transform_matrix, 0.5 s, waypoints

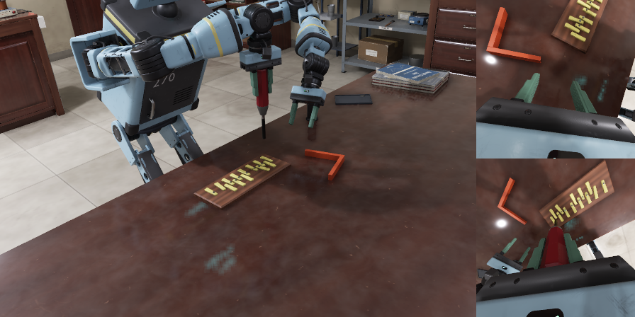R 554 -2 267, -1 0 -100, -34 -94 0, 33. L 536 196 82, 16 -59 -79, -96 -27 1, 62. Base. Camera 1437 -889 731, -66 58 -48, 69 72 -8
right matrix: 0.939 -0.345 -0.010 0.554 -0.345 -0.939 -0.001 -0.002 -0.008 0.005 -1.000 0.267; gripper: 0.033
left matrix: 0.219 -0.963 0.156 0.536 -0.763 -0.269 -0.587 0.196 0.608 0.010 -0.794 0.082; gripper: 0.062
base: 0.000 0.000 0.000

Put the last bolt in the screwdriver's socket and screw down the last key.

right matrix: 0.934 -0.357 -0.005 0.554 -0.357 -0.934 -0.006 -0.002 -0.003 0.007 -1.000 0.268; gripper: 0.000
left matrix: 0.392 -0.899 0.196 0.529 -0.791 -0.438 -0.428 0.319 0.470 0.013 -0.882 0.103; gripper: 0.050
